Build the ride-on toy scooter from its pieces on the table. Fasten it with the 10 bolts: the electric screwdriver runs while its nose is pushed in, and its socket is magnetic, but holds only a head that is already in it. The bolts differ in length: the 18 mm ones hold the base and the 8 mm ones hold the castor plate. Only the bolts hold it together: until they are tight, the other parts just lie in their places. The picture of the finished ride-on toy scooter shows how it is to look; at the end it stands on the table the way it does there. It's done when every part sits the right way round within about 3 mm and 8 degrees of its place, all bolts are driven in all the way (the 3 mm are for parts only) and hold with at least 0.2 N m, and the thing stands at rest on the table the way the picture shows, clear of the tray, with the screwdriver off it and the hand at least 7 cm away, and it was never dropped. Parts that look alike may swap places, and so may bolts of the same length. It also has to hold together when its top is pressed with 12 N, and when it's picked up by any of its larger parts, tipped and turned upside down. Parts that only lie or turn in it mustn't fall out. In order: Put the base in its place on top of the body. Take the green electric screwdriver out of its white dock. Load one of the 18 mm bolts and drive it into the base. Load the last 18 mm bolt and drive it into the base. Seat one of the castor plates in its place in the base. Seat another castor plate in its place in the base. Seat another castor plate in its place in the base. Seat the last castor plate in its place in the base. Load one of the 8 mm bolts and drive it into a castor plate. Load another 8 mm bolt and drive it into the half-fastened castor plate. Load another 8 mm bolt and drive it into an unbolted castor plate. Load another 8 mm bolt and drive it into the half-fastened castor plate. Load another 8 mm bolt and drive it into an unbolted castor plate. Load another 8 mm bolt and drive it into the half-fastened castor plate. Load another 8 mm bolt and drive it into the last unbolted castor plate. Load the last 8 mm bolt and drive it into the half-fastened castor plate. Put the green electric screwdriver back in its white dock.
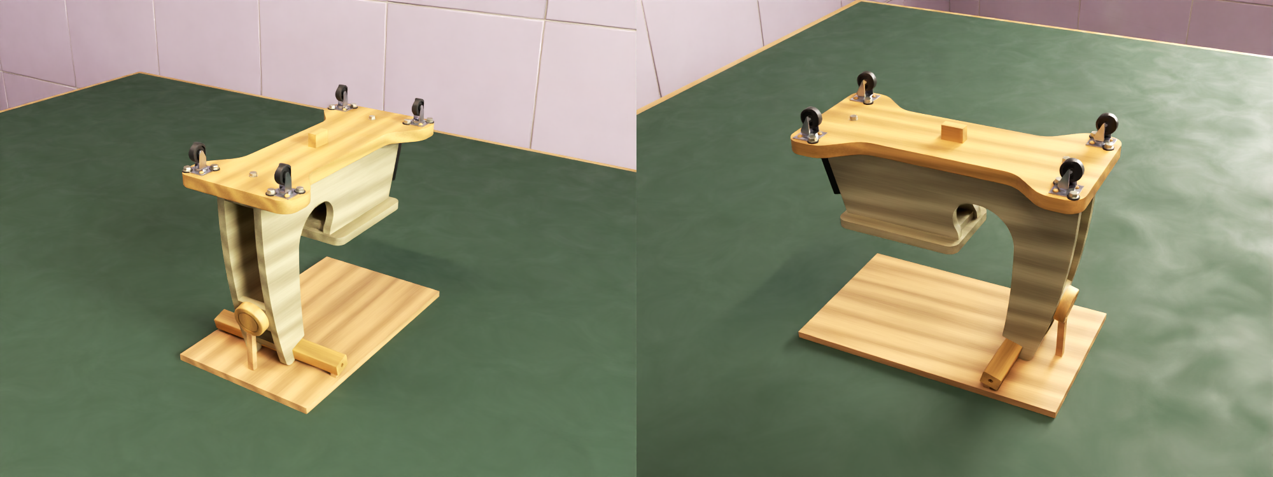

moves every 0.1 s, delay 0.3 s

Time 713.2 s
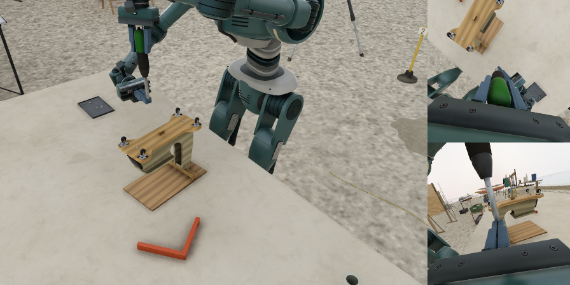C536 R446652519561499421421500439001e439633630 L444611519496599486405501531034e502558475

hold
R499501502
R497502505
R495503507
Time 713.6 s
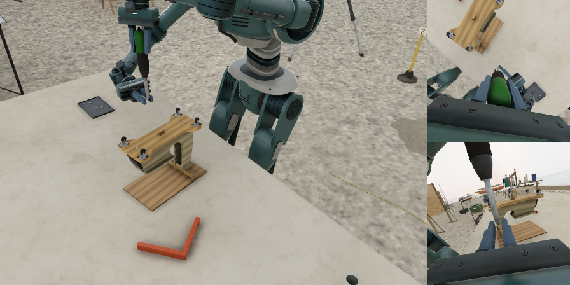C536 R446652519561499421421500439015e439633630 L443611519496599486405500531034e502559475

R495502507
R497501505
hold
hold
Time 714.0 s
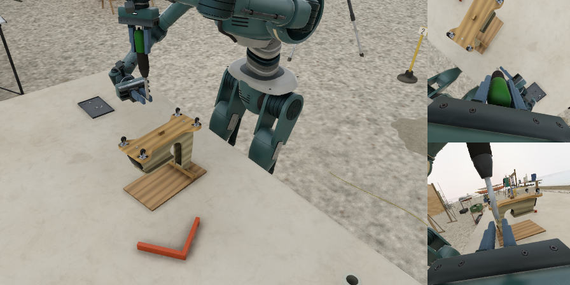C536 R445653521561499421421500439015e439633632 L443611519496599486405500531034e502559475

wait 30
R498501503 L501497500
R495502507 L501493499
R487505514507500498503 L506490494
R478510522520501494500 L514489485
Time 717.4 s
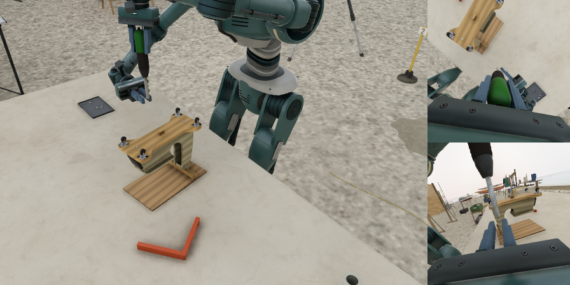C536 R444653522561499421421501439015e439633632 L443611519496599486405500531034e502559475

R470515528531503491495 L523490478
R465518531538506489500e479462515 L529489473
R462520532541509488495 L532489471
R461520533541513488500 L532489469e535494474
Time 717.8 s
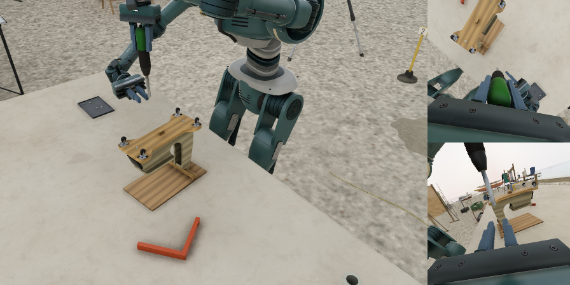C536 R439656528561507421421512440018e437628636 L446608516496599486405500531034e505557472

R461520534541516489500 L530491471
R460519535540519491500 L527493475
R460520536538522492500 L519498482
R459521535537525493500 L510503490
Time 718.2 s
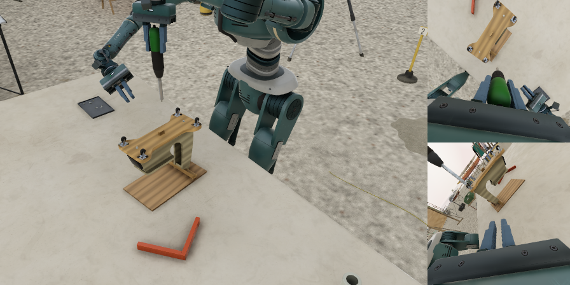C536 R424664541555540427421554470012e430613641 L459604504495599486405500531034e518555460

R459521534535527495503 L504505497
R459519534534529498500
R461517535532531500497 L500500500
R462515536530533502500
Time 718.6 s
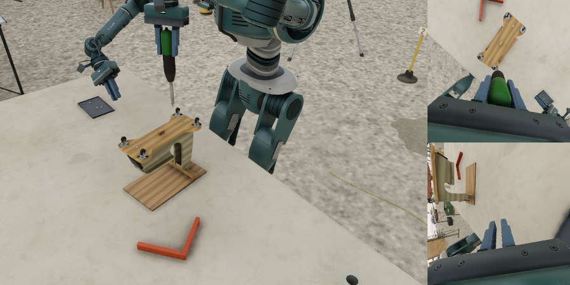C536 R407672557542571443430566529012e426604643 L467604496496599486405500531034e527556454

R462515536529535504500
R461514534527536507500
R464515530523534509500
R470518525519531510500
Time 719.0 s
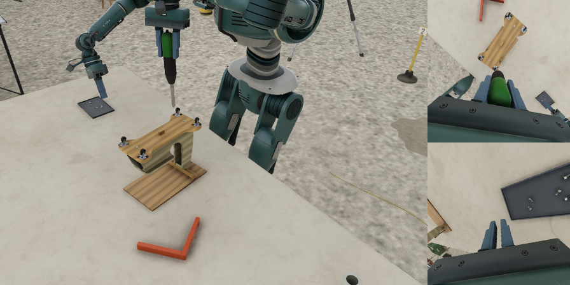C536 R390680572524591467458540581008e424600641 L467605495496599486405500531034e528557453

R480520517513523508500
R491518508506511505500
R498512502502503502500
R501505500
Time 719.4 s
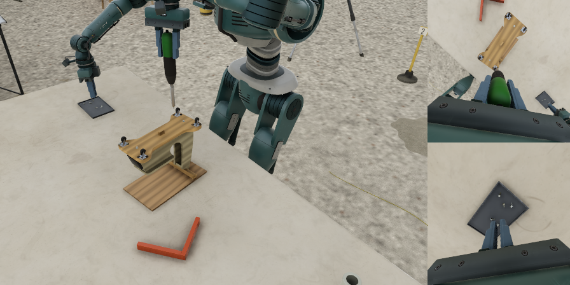C536 R375687586503600494503506600008e422599636 L467605495496599486405500531034e528557453

hold
hold
hold
hold
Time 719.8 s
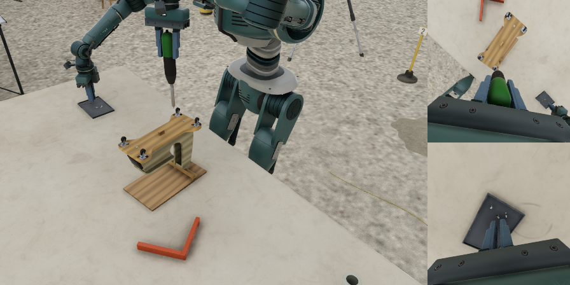C536 R373692588499600500513501599008e421601633 L467605495496599486405500531034e528557453

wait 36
L500501501
L499503501
L499505501
L499505500
L500505500
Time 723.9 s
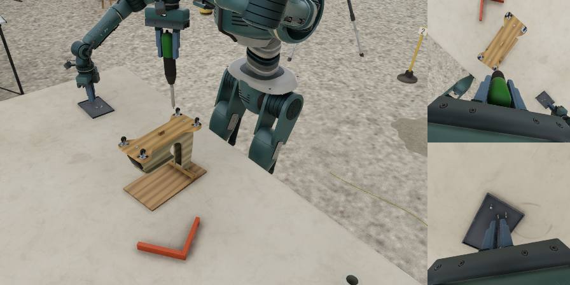C536 R373692588499600500512501599008e422601634 L467605496496599486405500531034e527557453

L500504500
L500504500
L501505500
L501505500
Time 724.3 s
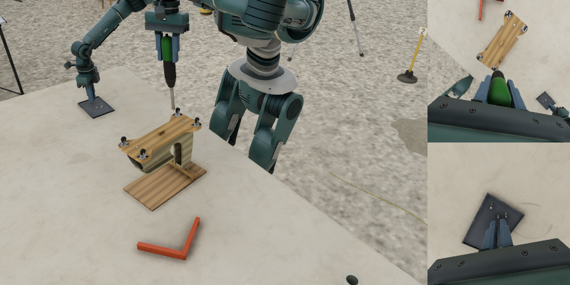C536 R373692588499600500512501599008e422601634 L467608496496599486405500531034e527558453

L501504501
L500504501
L500505501
L500505501
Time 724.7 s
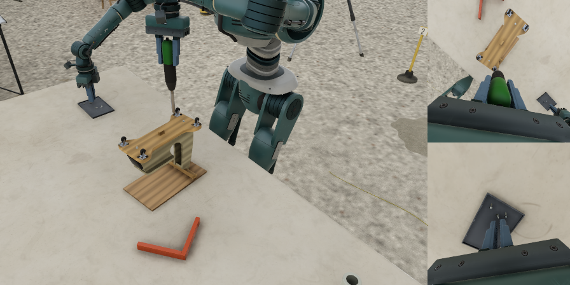C536 R373692588499600500512501599008e422601634 L467610495496599486405500531034e527559453

L501504501
L500499500
hold
hold
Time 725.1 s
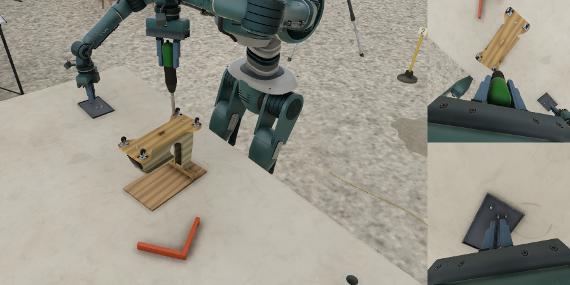C536 R373692588499600499512501599008e422601634 L467612496496599486405500531034e527560453

hold
hold
hold
hold
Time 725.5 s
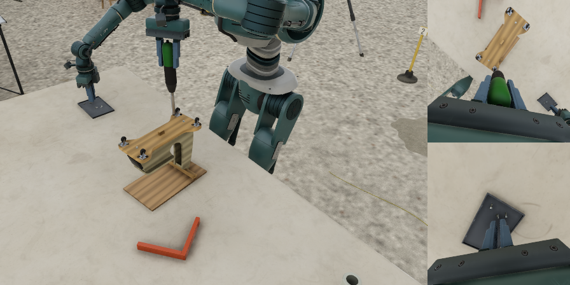C536 R373692588499600500512501599008e422601634 L467612496496599486405500531034e527560453

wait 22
L500503500
L500508500
L500509500
L500506500
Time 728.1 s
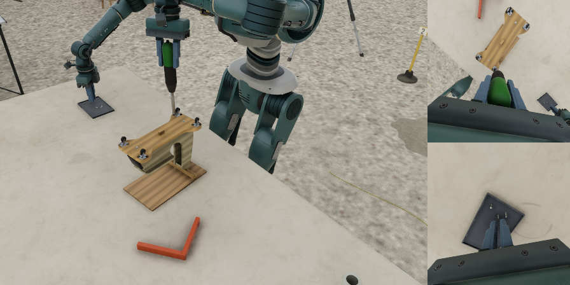C536 R373692588499600500512501599008e422601634 L467612496496599486405500531034e527560453

L500504500
hold
L500505500
hold
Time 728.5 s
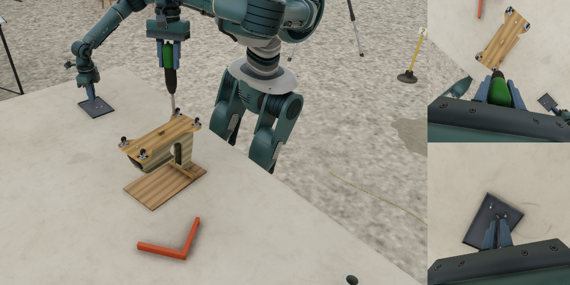C536 R373692588499600499512501599008e422601633 L467613496496599486405500531034e527561453

hold
hold
hold
L500505500
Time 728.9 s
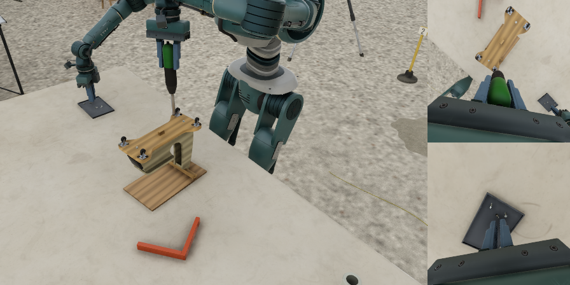C536 R373692588499600499512501599008e421601633 L467613496496599486405500531034e526561453

hold
hold
hold
L500505500
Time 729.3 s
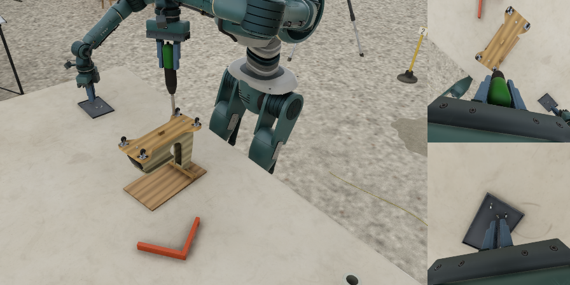C536 R373692588499600499512501599008e422601633 L467613496496599486405501531034e526561453

hold
hold
L500505499
hold
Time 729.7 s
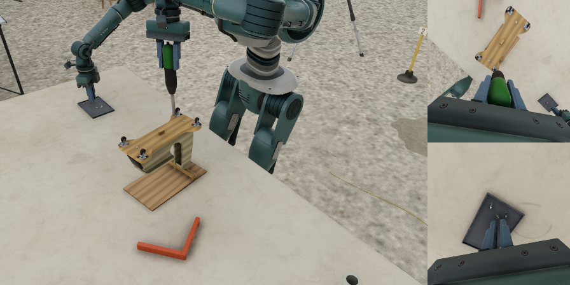C536 R373692588499600499512501599008e422601634 L467613496496599486405501531034e526561453

L500505500
L500505500
hold
hold
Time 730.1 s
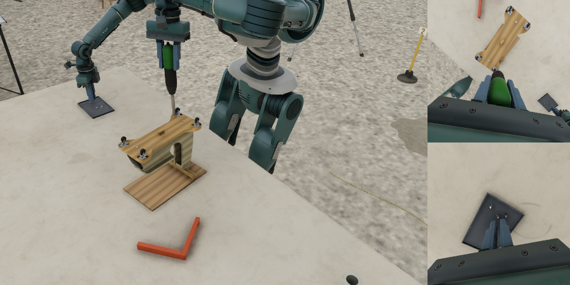C536 R373692588499600499512501599008e422601634 L467613496496599486405500531034e527561453

hold
L500505500
hold
hold
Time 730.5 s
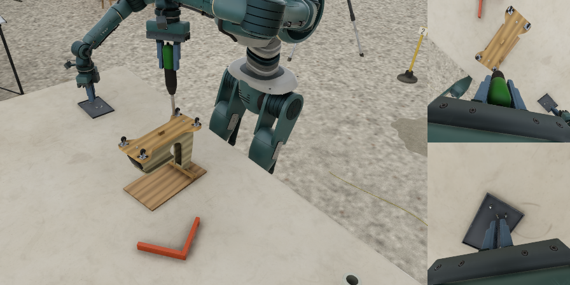C536 R373692588499600499512501599008e422601634 L467614496496599486405500530034e526561453

hold
hold
Le493538495
hold
hold
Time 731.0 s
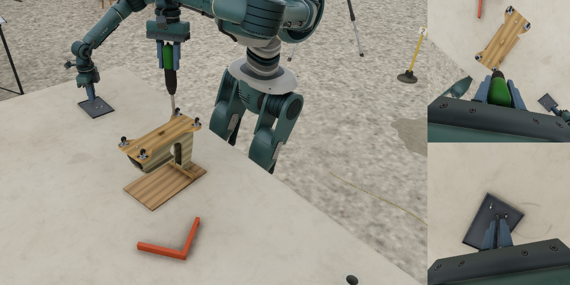C536 R373692588499600499512501599008e422601634 L467614496496599486405501531034e526561453

hold
L500503500
L500498500e502494500
L500497502499500500500e500488503
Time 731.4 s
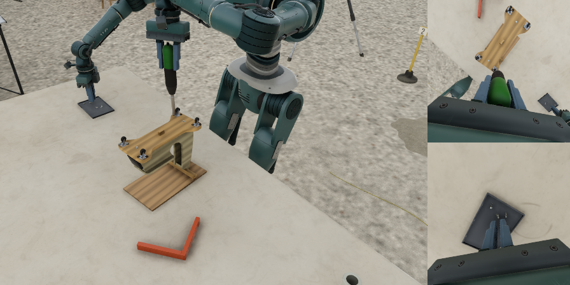C536 R373692588499600499512501599008e422601633 L467614496496599486405501531034e524570452

L500500506496500500500
L499501510493500499500e489485510
L498502512492500498500e485478514
L498503513491500498500e484475517
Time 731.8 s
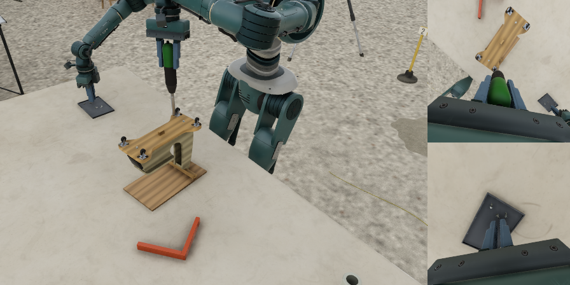C536 R373692588499600500512501599008e422601633 L467613496496599484405501531034e524567452

L499503514490500498500e483475520
L499504514490500498500e482480521
L498504514490500498500e481484523
L498503513491500498500e482484524
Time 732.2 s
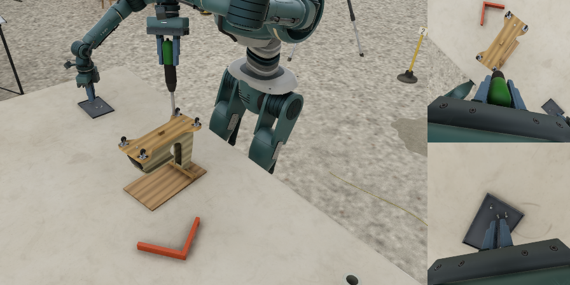C536 R373692588499600499512501599008e421601634 L466613502498596471405507531034e519559458

L499503512492500498500e485485523
L500503511493500498500
L499504509494500498500e488491520
L499502507496500498500e493489516
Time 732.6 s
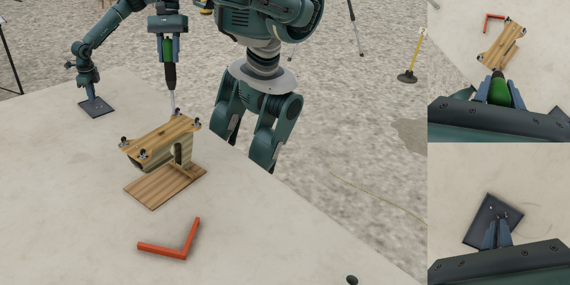C536 R373692588499600499512501599008e422601634 L466614508499590456405513529034e510549471

L500499504e498490510
L500496502
L499492502
L499492502
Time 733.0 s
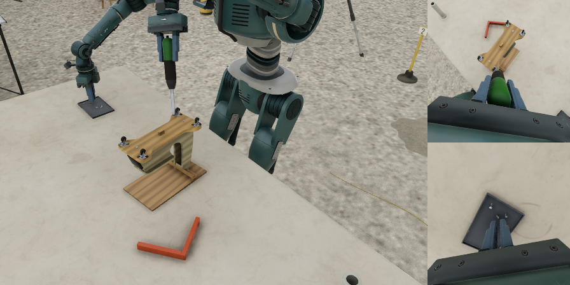C536 R373692588499600499512501599008e422601634 L465615510500586450405517528034e507546477

L499495502
hold
hold
hold
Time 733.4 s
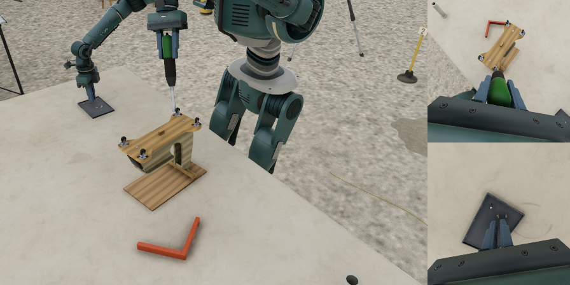C536 R373692588499600499512501599008e422601633 L465613511501587451406517528034e507544478

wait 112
R500501500
R500504500
R500505500
R500506500
R500506500
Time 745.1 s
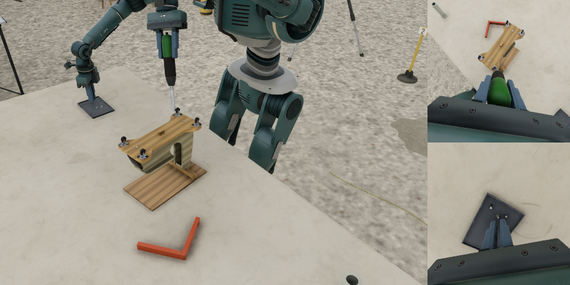C536 R373692588499600500512501599008e422601633 L465613511501587451406517528034e507544478

R500506500
R500505500
R500505500
R500505500
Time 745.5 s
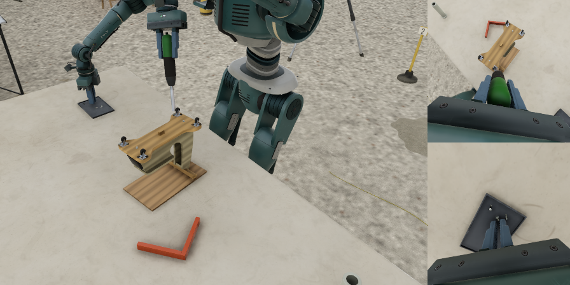C536 R373695588499600500512501599008e422603632 L465613511501587451406517528034e507544478

hold
R500500500
hold
hold
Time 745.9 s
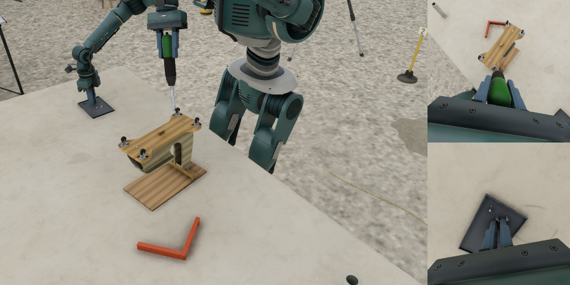C536 R373696588499600499512501599008e422604631 L465613511501587451406517528034e507544478

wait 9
R499500500
R498500500500500500492
hold
hold
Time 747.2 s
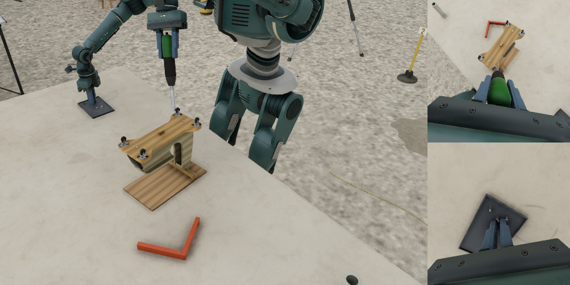C536 R373696588499600500512501599008e422604631 L465613511501587451406517528034e507544478

hold
hold
hold
hold
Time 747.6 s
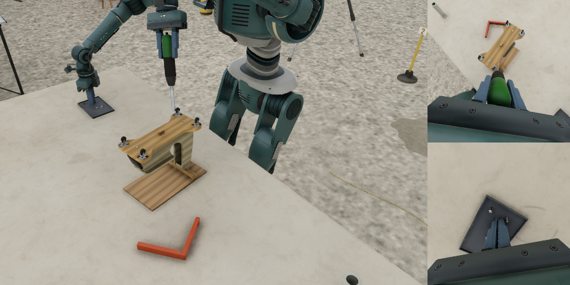C536 R372696588499600500512501599002e422604631 L465613511501587451406517528034e507544478

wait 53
R500498500 L500497499501500500500
R501493500 L501494495504500501500
R505486496498495499500 L503488489508500502500
R512481488493485495500 L504480481514500502500
R523480479487474492500 L497477484516500502500
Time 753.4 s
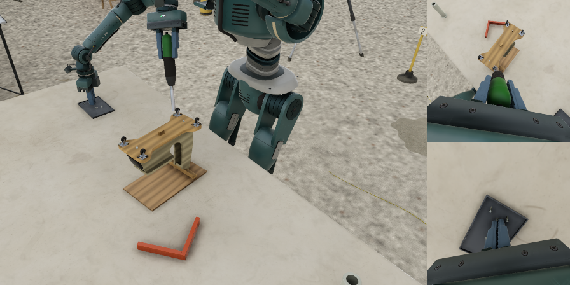C536 R372696588499600499512501599002e422604631 L465613511501587451406517528034e507544478

R534482471483467492500 L482480499514500502500
R541485465480464493500 L468487516510500502500
R543486463477464495500 L460495525507500501500
R542486463475465497500 L460506526507500501500
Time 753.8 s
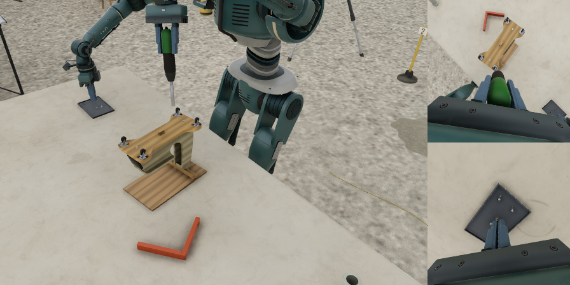C536 R378689583506599490492510599002e422601635 L465606505499595468405509530034e517545467

R540485463474466499500 L466517523507500502500
R540484463473467500500 L475522517505500502500
R541483463471469502500 L486519510503500501500
R542483464469470505500 L494512505
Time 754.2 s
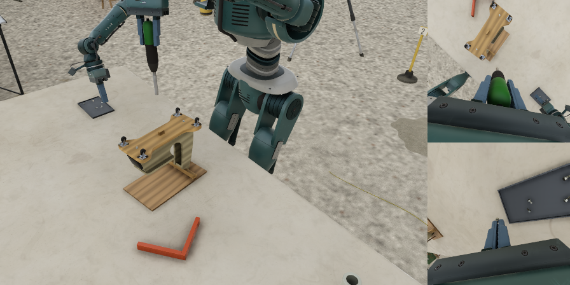C536 R395682567523591467446541574002e424602640 L450604514498598481405504531034e508548473

R542482464468472507500
R541482464467474508500
R539483464465477509500
R539483465464479511500e508522493
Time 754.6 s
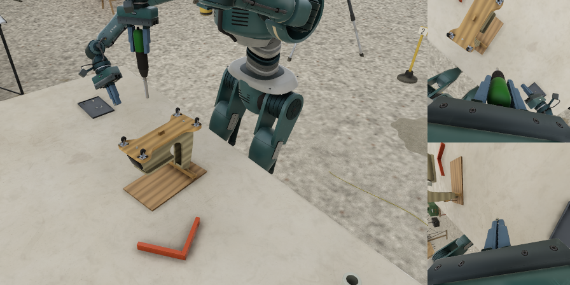C536 R412675551540574447421557520002e426606640 L443611519496599486405501531034e503553476

R539482465463481513500
R538482466465484513500
R535486469468488512500
R528490475476492509500
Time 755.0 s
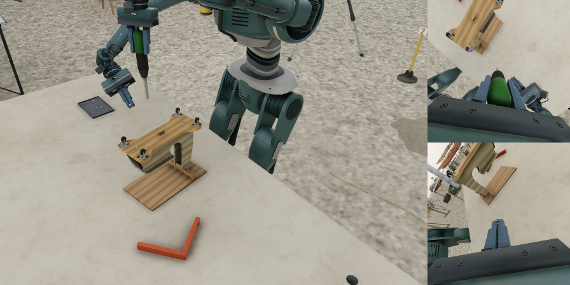C536 R431667534554547430416536460002e430618637 L443612519496599486405501531034e503554477

R518496483488496505500
R509499491
hold
R501500500
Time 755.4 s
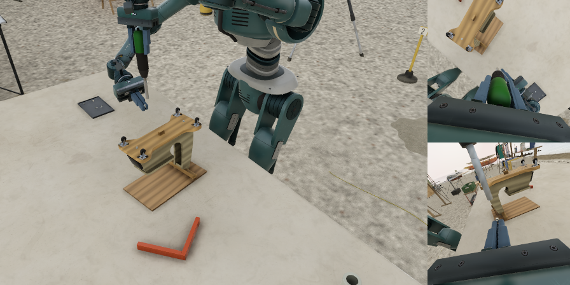C536 R443662522559528424420503440002e434626633 L443612519496599486405501531034e503554477

hold
hold
hold
hold
hold
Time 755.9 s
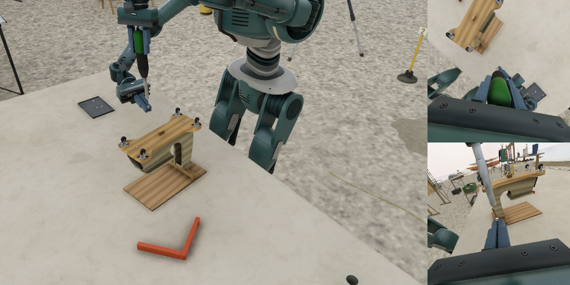C536 R445662520559527424421500439002e434627631 L443612519496599486405501531034e503554477

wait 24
R500498500
R501495499
R501491499
R500488498
R500488499
R500490500
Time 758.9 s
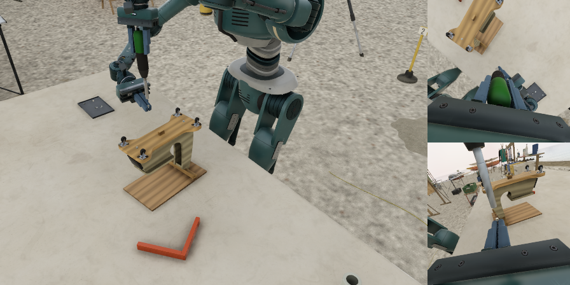C536 R445660520559527424421500439002e434627631 L443612519496599486405501531034e503554477

R500494500
R500496500
hold
hold
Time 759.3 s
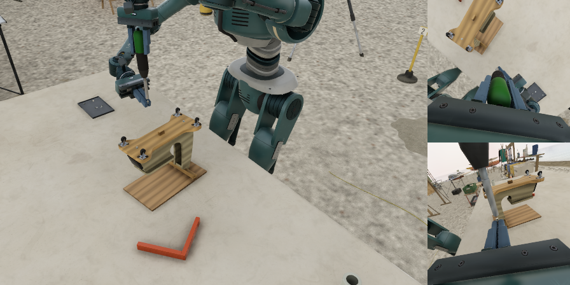C536 R445656520559527424421500439002e433625632 L443612519496599486405501531034e503554477

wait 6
R500498500
R500497500
R500496500
R500496500
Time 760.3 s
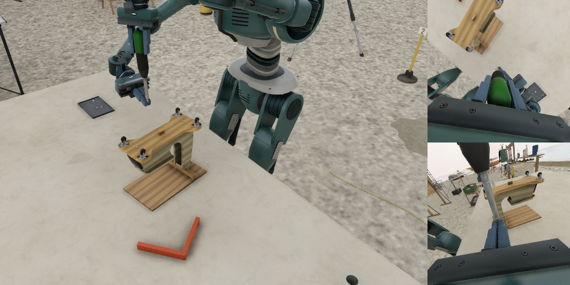C536 R445655520559527424421500439002e433625632 L443612519496599486405501531034e503554477

R500496500
R500495500
R500494499499500499500
R500494498496500497500
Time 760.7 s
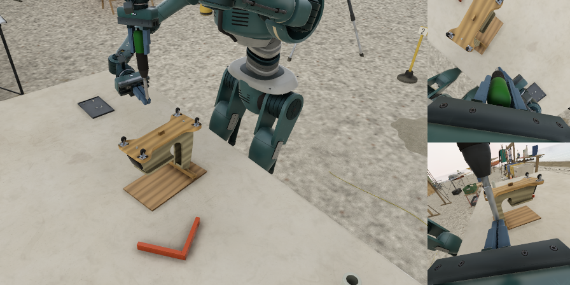C536 R445654520559527424421500439002e432624632 L443612519496599486405501531034e503554477

R501494499493500494500
R501494499490500493500
R501495499489500492500
R501496499489500491500
